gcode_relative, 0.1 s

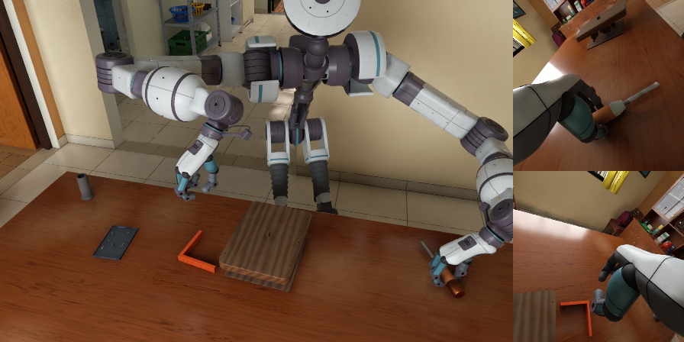R 591 -425 274, 0 0 -100, 51 -86 0, 10, tips 24 37 133, 26 80 135, 9 54 93. L 751 278 23, 0 0 -100, -7 100 0, 33, tips 22 -29 153, 33 -84 154, 9 -82 154. Base. Camera 1517 -355 971, -82 8 -56, 11 99 -2

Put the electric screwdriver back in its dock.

T1 G91 G1 X0.0 Y0.0 Z0.0 A0.0 B0.0 C0.0 S10.4
T2 G91 G1 X0.0 Y0.0 Z0.0 A0.0 B0.0 C0.0 S31.3
T2 M100 (index) 0.0 1.3 0.0
T2 M100 (middle) 0.5 -1.2 0.1
